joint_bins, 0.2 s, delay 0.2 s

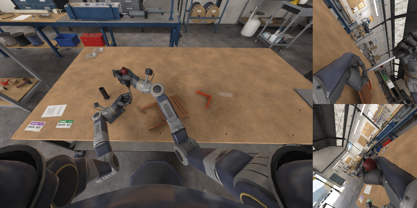R joints -31 31 3 78 71 -40 25, 507 219 353, -23 97 5, 97 22 7, 0, tips 35 65 102, 20 38 68, 6 37 68, -9 32 64, -21 30 62. L joints 13 16 15 60 98 -82 -10, 520 152 169, 0 -98 20, -100 0 0, 0, tips 18 -41 106, 19 -53 108, 7 -45 63, -10 -43 56, -22 -42 51. Torso joints 608. Base. Head 0 55. Camera 106 1 698, 57 0 -82, 0 -100 0

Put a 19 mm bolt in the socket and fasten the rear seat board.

127 128 128 127 129 129 126 0 128 128 128 128 128 128 128 128 128 128 128 129 128 128 128 128 128 128 128 128 128 128 0 128 128 128 128 128 128 128 128 128 128 128 128 128 128 128 128 128 128 128 128 128
